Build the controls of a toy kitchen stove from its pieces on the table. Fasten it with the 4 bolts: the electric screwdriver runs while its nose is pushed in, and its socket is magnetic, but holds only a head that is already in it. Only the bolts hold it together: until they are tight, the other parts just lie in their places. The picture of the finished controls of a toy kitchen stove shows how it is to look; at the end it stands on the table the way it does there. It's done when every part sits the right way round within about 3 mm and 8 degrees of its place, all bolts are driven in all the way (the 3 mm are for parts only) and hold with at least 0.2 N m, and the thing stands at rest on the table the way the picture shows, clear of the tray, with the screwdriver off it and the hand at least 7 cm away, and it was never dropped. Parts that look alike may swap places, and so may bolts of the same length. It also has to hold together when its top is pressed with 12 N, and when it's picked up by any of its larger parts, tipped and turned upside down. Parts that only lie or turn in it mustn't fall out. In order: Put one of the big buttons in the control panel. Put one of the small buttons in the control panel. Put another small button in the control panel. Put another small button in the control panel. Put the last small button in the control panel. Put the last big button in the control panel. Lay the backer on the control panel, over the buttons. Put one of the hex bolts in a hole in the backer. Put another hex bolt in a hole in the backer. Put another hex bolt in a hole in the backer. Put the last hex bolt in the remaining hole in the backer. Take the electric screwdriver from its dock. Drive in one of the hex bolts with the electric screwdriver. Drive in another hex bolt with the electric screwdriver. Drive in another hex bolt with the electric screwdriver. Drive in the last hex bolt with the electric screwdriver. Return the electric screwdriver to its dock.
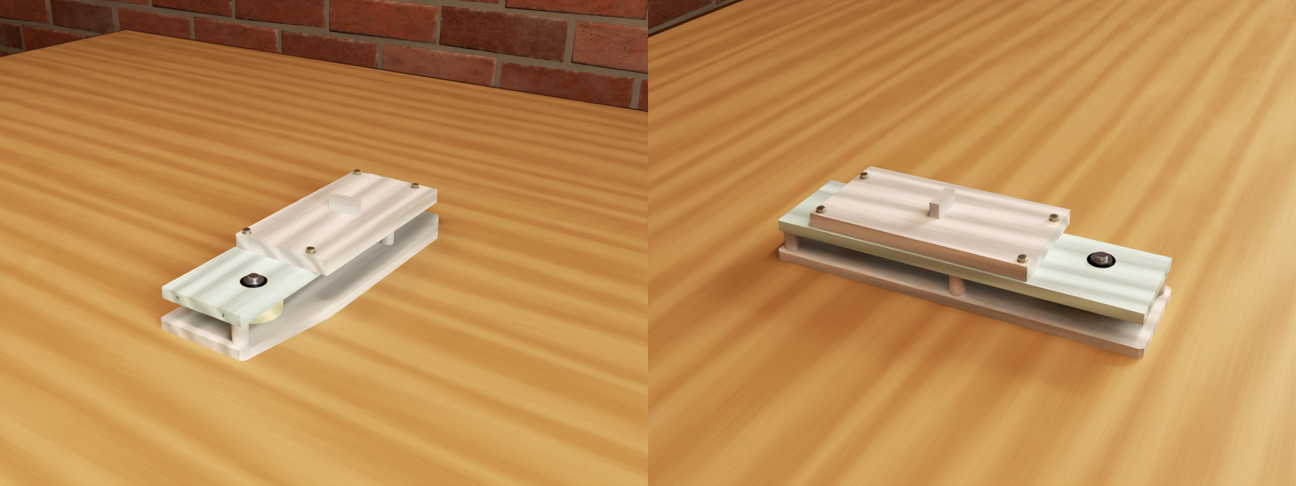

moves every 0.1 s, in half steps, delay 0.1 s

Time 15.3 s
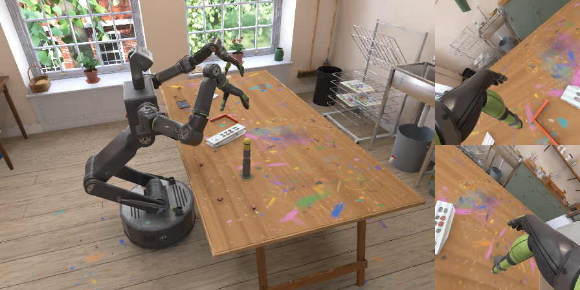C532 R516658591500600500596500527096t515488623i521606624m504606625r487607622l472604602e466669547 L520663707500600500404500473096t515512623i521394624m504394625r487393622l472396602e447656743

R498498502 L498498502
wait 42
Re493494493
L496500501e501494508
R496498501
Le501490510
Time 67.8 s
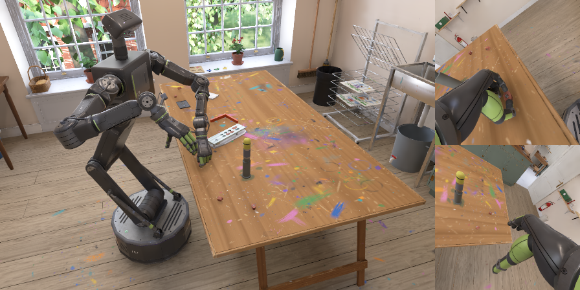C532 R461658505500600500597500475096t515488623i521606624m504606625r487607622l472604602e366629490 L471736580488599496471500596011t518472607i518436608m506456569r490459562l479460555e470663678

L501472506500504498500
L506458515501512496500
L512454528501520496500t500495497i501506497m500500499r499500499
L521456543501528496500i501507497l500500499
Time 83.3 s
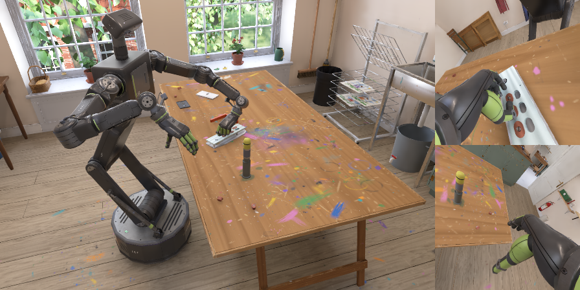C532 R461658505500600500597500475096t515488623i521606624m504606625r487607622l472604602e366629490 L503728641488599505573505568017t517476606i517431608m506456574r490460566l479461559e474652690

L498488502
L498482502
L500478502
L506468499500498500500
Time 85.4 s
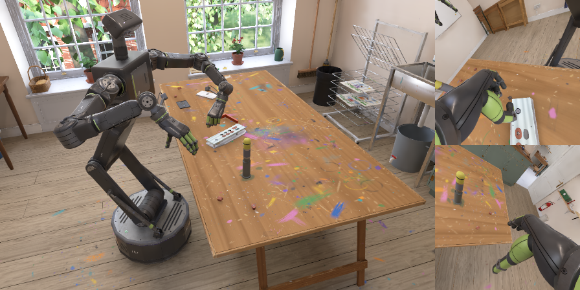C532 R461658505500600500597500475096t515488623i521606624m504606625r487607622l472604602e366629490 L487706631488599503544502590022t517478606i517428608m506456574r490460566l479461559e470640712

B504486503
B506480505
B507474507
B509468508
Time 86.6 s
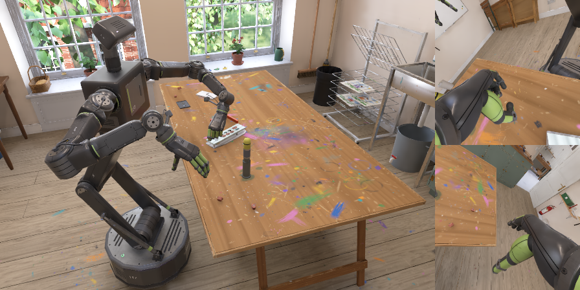C532 R473658467500600500598500483096t515488623i521606624m504606625r487607622l472604602e380629444 L488706594488599502536503593022t517478606i517428608m506456574r490460566l479461559e465640673

B519436517
B520436517
B520436517
B519436517
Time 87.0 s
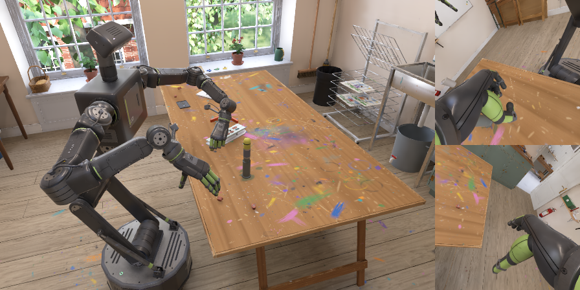C532 R482658443500600500599500488096t515488623i521606624m504606625r487607622l472604602e390629416 L491706571488599502532502595022t517478606i517428608m506456574r490460566l479461559e464640649

B519436517
B519438516
B518441516
B517444515
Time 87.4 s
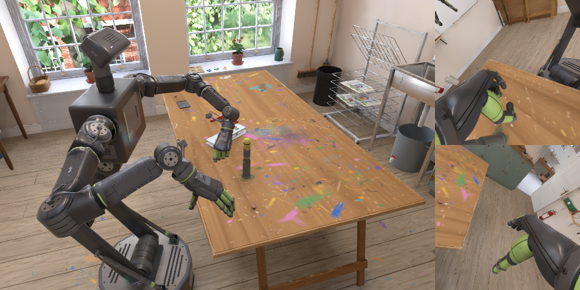C532 R493658420500600500600500493096t515488623i521606624m504606625r487607622l472604602e402629388 L495706548488599501527502596022t517478606i517428608m506456574r490460566l479461559e464640625

B516447514
B514450513
B513455512
B512459511
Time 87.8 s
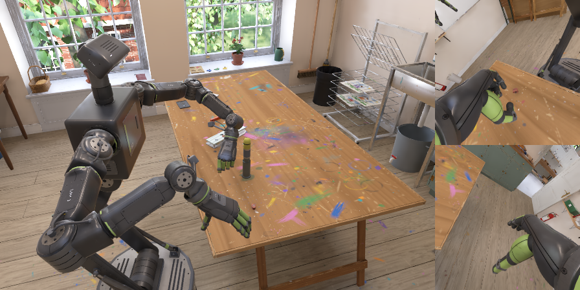C532 R502658401500600500600500497096t515488623i521606624m504606625r487607622l472604602e413629365 L500706529487599501523502597022t517478606i517428608m506456574r490460566l479461559e465640604

B511464509
B509470508
B507476506
B505482505
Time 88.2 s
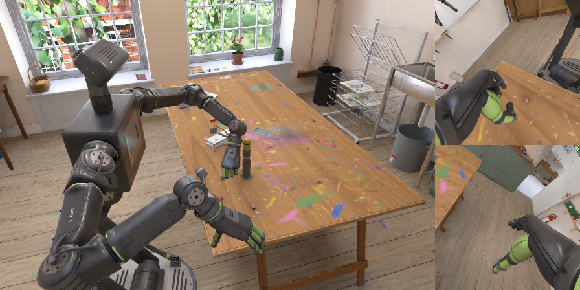C532 R509658388500600500600500500096t515488623i521606624m504606625r487607622l472604602e422629350 L503706516487599500520502598022t517478606i517428608m506456574r490460566l479461559e466640591

B503488503
B502494502
hold
hold
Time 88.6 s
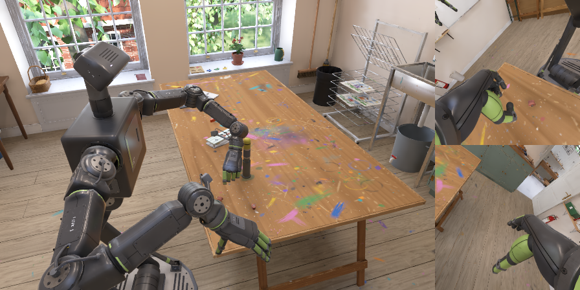C532 R512658384500600500600500501096t515488623i521606624m504606625r487607622l472604602e425629344 L504706511488599500519502598022t517478606i517428608m506456574r490460566l479461559e466640586

hold
hold
hold
hold
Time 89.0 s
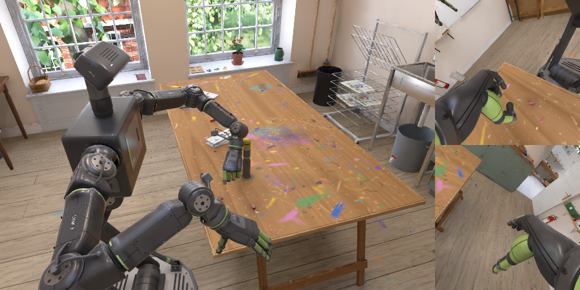C532 R512658384500600500600500501096t515488623i521606624m504606625r487607622l472604602e425629344 L504706512487599500519503598022t517478606i517428608m506456574r490460566l479461559e467640585

hold
hold
hold
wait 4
L506502499500498500500
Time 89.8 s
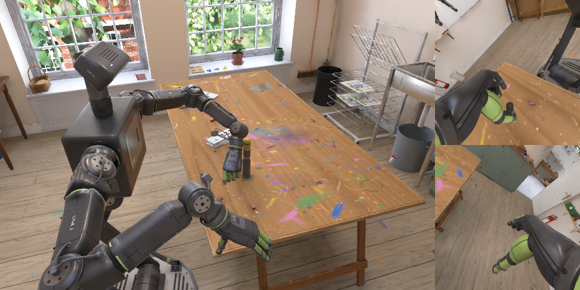C532 R512658384500600500600500501096t515488623i521606624m504606625r487607622l472604602e425629344 L504706512488599500519502598022t517478606i517428608m506456574r490460566l479461559e467640585

L521510493500492500500
L540522485500488500500
L559532480502484498500
L570542473502484498500
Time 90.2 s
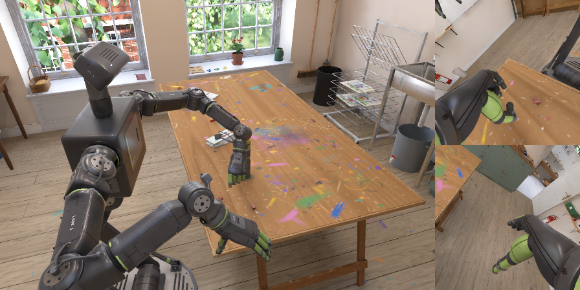C532 R512658384500600500600500501096t515488623i521606624m504606625r487607622l472604602e425629344 L510709509487599499513502599022t517478606i517428608m506456574r490460566l479461559e469642582

L576548472502482498500
L572554473502482498500e536530426
L566558476502484498500
L551558482500488498500
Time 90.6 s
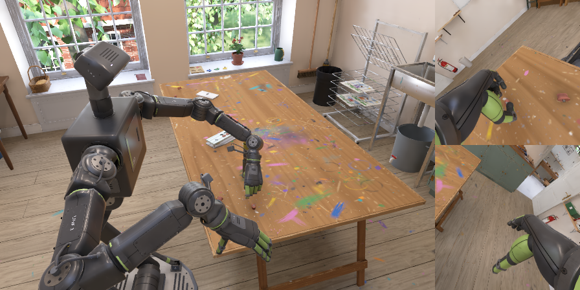C532 R512658384500600500600500501096t515488623i521606624m504606625r487607622l472604602e425629344 L527720503487599500500500600022t517478606i517428608m506456574r490460566l479461559e476648568

L532552490500492498500
L515540496
L504530501500498498500
L500518502
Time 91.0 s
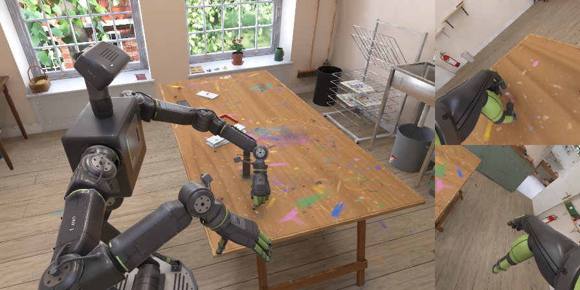C532 R512658384500600500600500501096t515488623i521606624m504606625r487607622l472604602e424629344 L533731501487599499495500600022t517478606i517428608m506456574r490460566l479461559e479655556

L498508502
hold
hold
hold
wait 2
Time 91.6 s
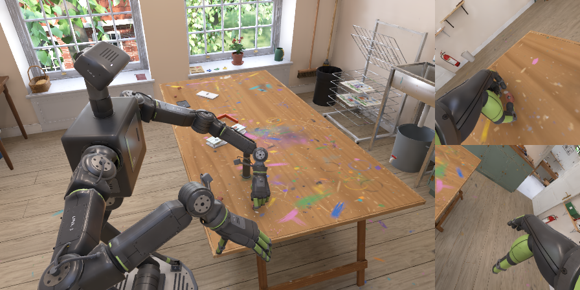C532 R512658384500600500600500501096t515488623i521606624m504606625r487607622l472604602e424629344 L533733501488599499494500600022t517478606i517428608m506456574r490460566l479461559e479656554

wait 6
L498498502500498500500
L498500502500490500500
L498502502500484500500
L496504501500482500500
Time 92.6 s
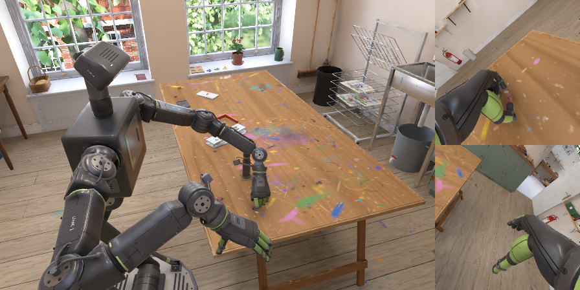C532 R512658384500600500600500501096t515488623i521606624m504606625r487607622l472604602e424629344 L533733501488599499490500599022t517478606i517428608m506456574r490460566l479461559e478656555

L498504502500484498500e496496516
L498506502500490498500
L498506502
L496508501
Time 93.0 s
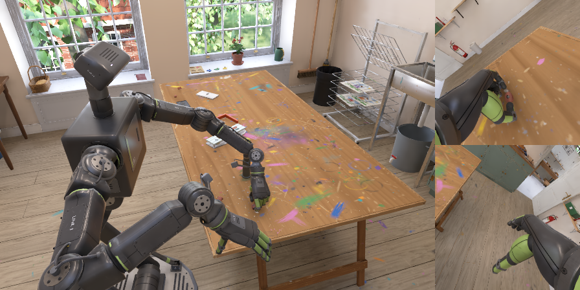C532 R512658384500600500600500501096t515488623i521606624m504606625r487607622l472604602e424629344 L533735501489599498480500598022t517478606i517428608m506456574r490460566l479461559e477656559

L498504502
hold
hold
L498498502t500495500i500505500
hold
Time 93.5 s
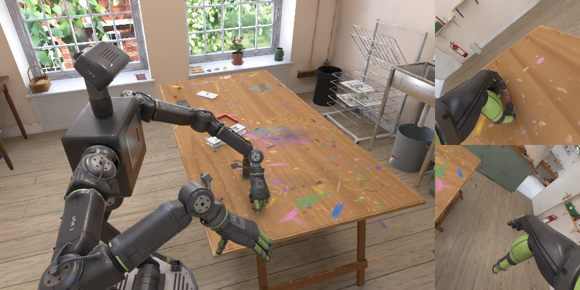C532 R512658384500600500600500501096t515488623i521606624m504606625r487607622l472604602e425629344 L533736501489599498480500598021t517478606i517428608m506456574r490460566l479461559e477657558

Li500505500
L498498500t500498500i501505500
Li501505500
Lt500498500i500505500
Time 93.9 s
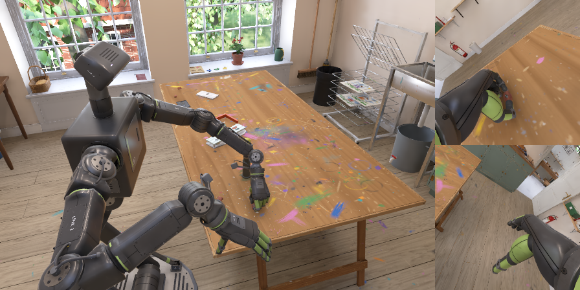C532 R512658384500600500600500501096t515488623i521606624m504606625r487607622l472604602e425629344 L533736501489599498480500598013t517473606i518435608m506456574r490460566l479461559e477657558

Lt500499500i500501500
Lt500497498i500503498m500500499r500500499
Li501504498m500500497r500500497l500500498
Lt500495498i501507498
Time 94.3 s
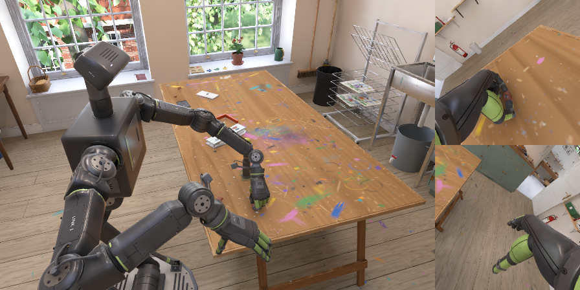C532 R512658384500600500600500501096t515488623i521606624m504606625r487607622l472604602e425629344 L533736501489599498480500598011t517472606i518436608m506456574r490460566l479461559e477657558

Lm500500497r500500497l500500497
Lt500497499i501505498m500500497
Li501505498r500499498l500499498
hold
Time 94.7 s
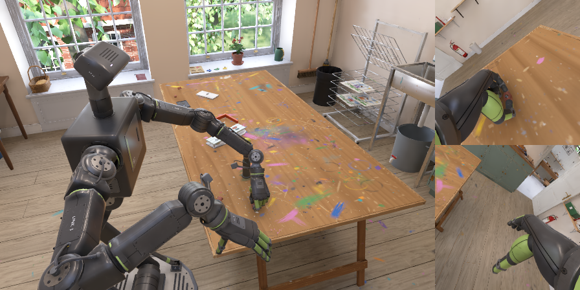C532 R512658384500600500600500501096t515488623i521606624m504606625r487607622l472604602e425629344 L533736501489599498480500598011t517472607i518436608m507456570r490460562l479461556e477657558

hold
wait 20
L505490505500498500500
L513480506500494500500
L529470512500486500500
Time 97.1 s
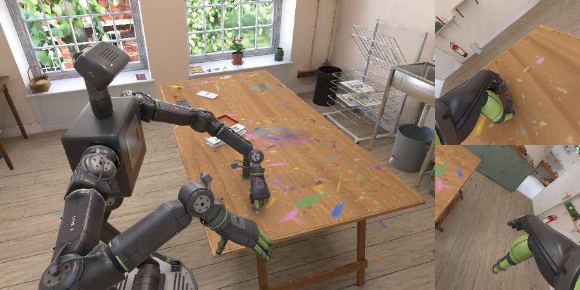C532 R512658384500600500600500501096t515488623i521606624m504606625r487607622l472604602e425629344 L534736501488599498480499598011t517472607i518436608m507456569r490459561l479460555e477657558

L544466520500478498500
L558466532500470498500
L567466541500464498500
L566468549501464496500
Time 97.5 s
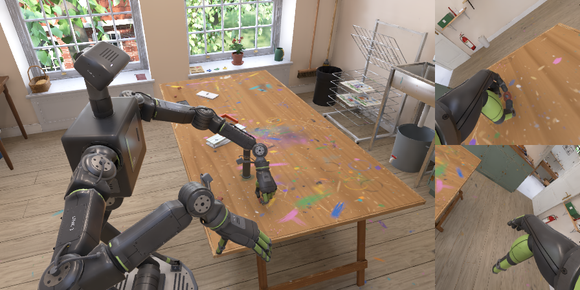C532 R512658384500600500600500501096t515488623i521606624m504606625r487607622l472604602e425629344 L543729505489599497465499594011t517472607i518436608m507456569r490459561l479460555e479654558

L561472554501464496500
L556474564501462496500e508480499
L549476569500462498500
L544476576502464498500
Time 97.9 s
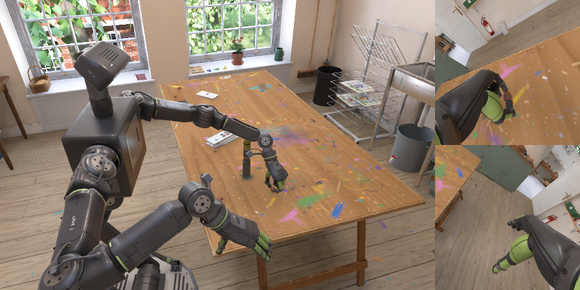C532 R512658384500600500600500501096t515488623i521606624m504606625r487607622l472604602e424629344 L557724516493600494441500581011t517472607i518436608m507456569r490459561l479460555e480650558

L538480580502464498500
L531480585503464496500
L523482588503462496500
L516484593502462498500
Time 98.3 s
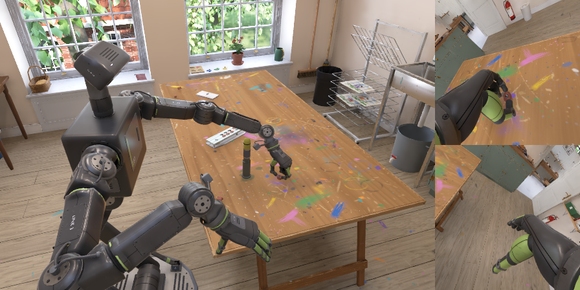C532 R512658384500600500600500501096t515488623i521606624m504606625r487607622l472604602e424629344 L566719533495600494421500562011t517472607i518436608m507456569r490459561l479460555e480647560

L510484594502464498500
L503486597502464498500e487482541
L495490598502464498500t499496497i501506497
L489492601502464498500t499495497i501507497m500500499r500500499
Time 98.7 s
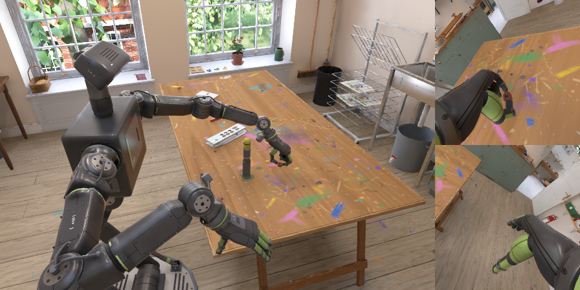C532 R512658384500600500600500501096t515488623i521606624m504606625r487607622l472604602e424629344 L569717553498600494407500538011t517472607i518436608m507456569r490459561l479460555e477644569

L484490603502464498500l500500499
L479492602502466500500t500497498i501505498
L471494599502466500500e477480537
L465496596502468500500m500500501r500500501l501500501
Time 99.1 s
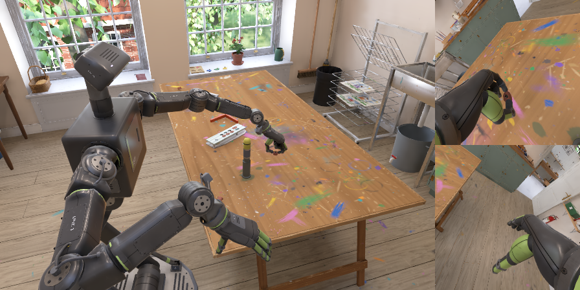C532 R512658384500600500600500501096t515488623i521606624m504606625r487607622l472604602e425630344 L567715575500600496401501512011t517472607i518436608m507456568r490459560l478460555e472641579

L461496596504468501500
L458498593504468501500
L456496591502470500500
L452500590502472500500e472486531
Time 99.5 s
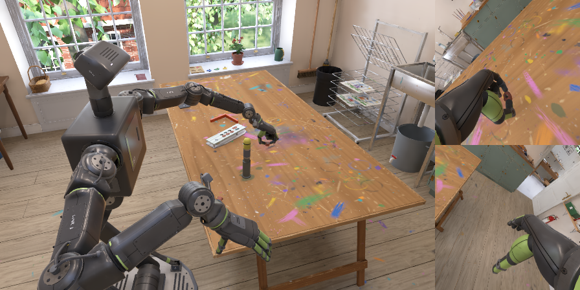C532 R512658384500600500600500501096t515488623i521606624m504606625r487607622l472604602e424629344 L559715596501600498401500487011t517472607i518436608m507456569r490459561l479460555e465637588

L448502588502472500500
L446502586502472500500
L444502585502472500500
L440506585502472500500
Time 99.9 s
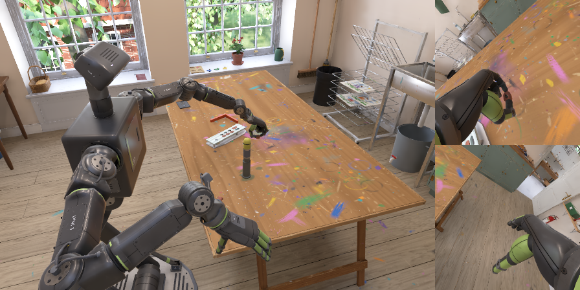C532 R512658384500600500600500501096t515488623i521606624m504606625r487607622l472604602e425629344 L549716615501600499406501467011t517472607i518436608m507456569r490459561l479460555e458634594

L437508582502472500500e471492520
L435508580502474502500
L433506578502474502500
L430512575502474500500
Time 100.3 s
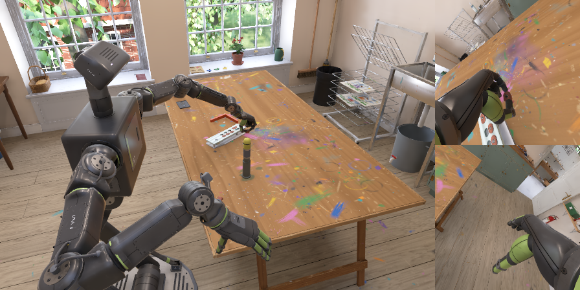C532 R512658384500600500600500501096t515488623i521606624m504606625r487607622l472604602e424629344 L536717633501600500414501448011t517472607i518436608m507456569r490459561l479460555e451633599

L430514573502474500500
L435514566502476500500
L442516557502478502500
L454516542502484502500
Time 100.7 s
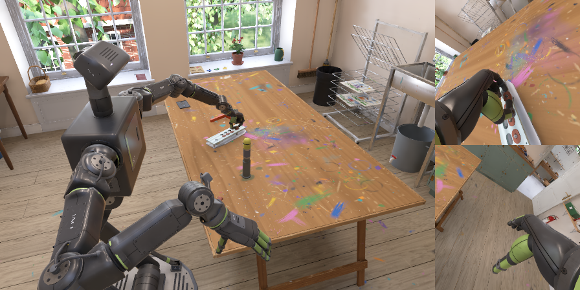C532 R512658384500600500600500501096t515488623i521606624m504606625r487607622l472604602e424629344 L521721649500600501426501433011t517472607i518436608m507456569r490459561l479460555e445634603

L464516530502490500500
L475514519502494500500i501506498
L485514510t500496497i501507497m500500499
L492508503500500500500t500495497r499500499l500500499
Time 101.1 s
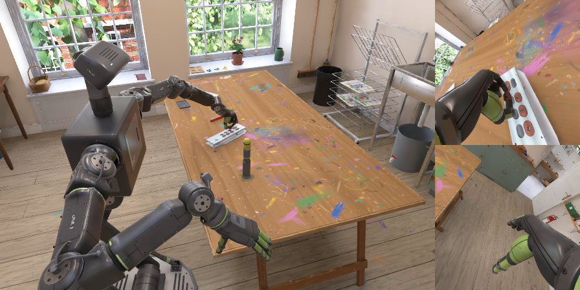C532 R512658384500600500600500501096t515488623i521606624m504606625r487607622l472604602e425629344 L513725657499600502432501427011t517472607i518436608m507456569r490459561l479460555e443636603

Lt500497498i501506498
Li501505498
hold
Lm500500501r500500501l500500501
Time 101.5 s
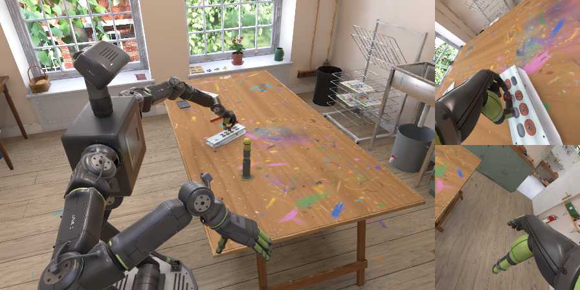C532 R512658384500600500600500501096t515488623i521606624m504606625r487607622l472604602e425629344 L513726657499600502432501427011t517471607i518436609m507456568r490459561l479460555e443637603

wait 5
L498498498
L496502497503498494500
L497506494503496490500
L497504494e489504505
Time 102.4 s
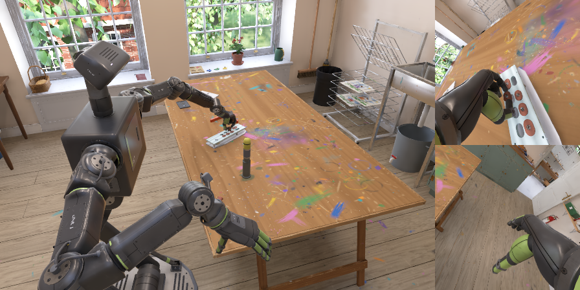C532 R512658384500600500600500501096t515488623i521606624m504606625r487607622l472604602e425629344 L512727657501600503433503426010t517471607i518436609m507456569r490459561l479460556e442637603

L499502496
L498500500500500498500
L500498500
L498500498498500498500
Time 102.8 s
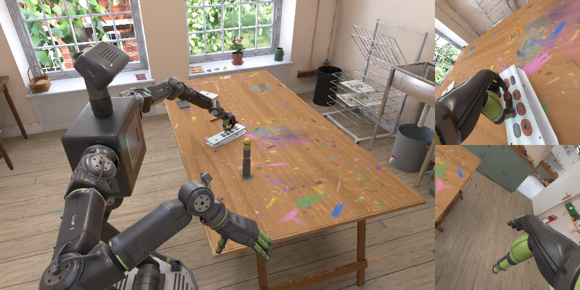C532 R512658384500600500600500501096t515488623i521606624m504606625r487607622l472604602e425630344 L513728656504600503434505425010t517471607i518436609m507456569r490459561l479460556e441638604

L498500498495500495500
L498500498491500493500
L498500498489500491500
L498500500489500491500
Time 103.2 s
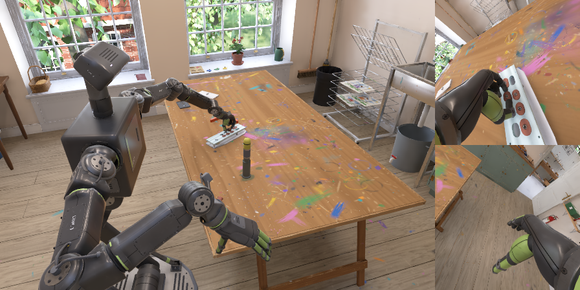C532 R512658384500600500600500501096t515488623i521606624m504606625r487607622l472604602e425630345 L513728656508600499434504425010t517471607i518436608m507456569r490459561l479460556e440639604

L498500502489500489500i501506497
L498500502489500489500t500496498i501507497m500500499r500500499
L496500501489500491500r500499499l500500499
L496498501t500497498i501506497
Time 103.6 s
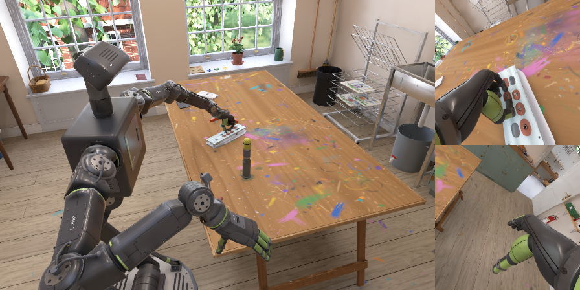C532 R512658384500600500600500501096t515488623i521606624m504606625r487607622l472604602e425630345 L513729656515598491434503425010t517471607i518436608m507456569r490459561l479460556e437642604

L498498500498500498500t500498498
Ll501500500
Lm500500501r500500501l501500501
hold
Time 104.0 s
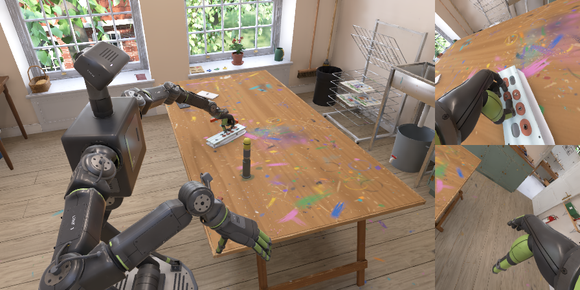C532 R512658384500600500600500501096t515488623i521606624m504606625r487607622l472604602e425630345 L513729656517598489434503425011t517472607i518436608m507456569r490458561l479460555e437643604

hold
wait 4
L498498500
L498500500
L498504500
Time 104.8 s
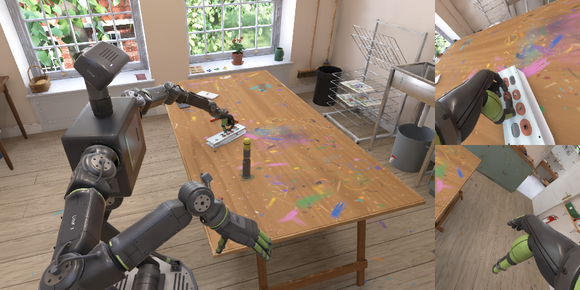C532 R512658384500600500600500501096t515488623i521606624m504606625r487607622l472604602e425630345 L513729656517598489434503425011t518472607i518436608m507456569r490458561l479460556e437644604

L498504500
Lt500499499i500503499
L498498500t500499500i500500501
Lt500502500i500498500
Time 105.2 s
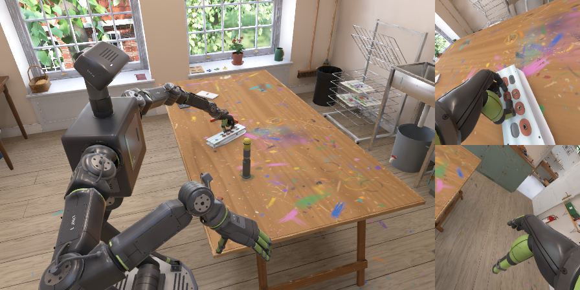C532 R512658384500600500600500501096t515488623i521606624m504606625r487607622l472604602e425630345 L513730656517598489434503425011t518472607i518436608m507456569r490458561l479460556e437645604

Lt499505500i500495500
Lt499505500
L498498498t499502500i499496500m500500502r500500502l500500502
Li499498499m500500504
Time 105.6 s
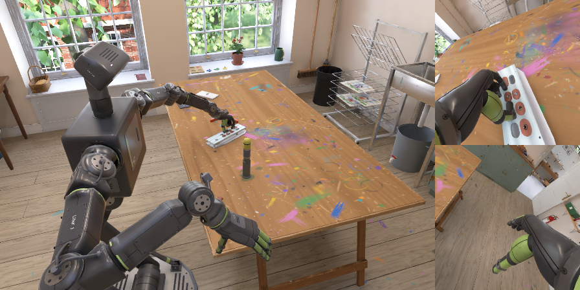C532 R512658384500600500600500501096t515488623i521606624m504606625r487607622l472604602e425630345 L513730657517598489434503425018t517476607i518432609m507456569r490458562l479460556e437645604

Lr500500502
L498494500m500500503r500500502l500500501
L498492500l500501501
L498492498r500501501
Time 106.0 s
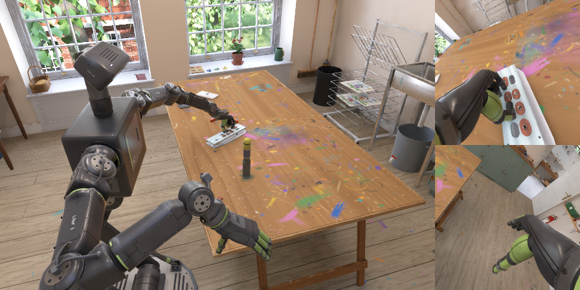C532 R512658384500600500600500501096t515488623i521606624m504606625r487607622l472604602e425630345 L512730657517598489434503425018t517476607i517430608m507457573r490459564l479460558e437645604

L498494498r500501501l500501501
hold
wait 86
L498494498
L498488498
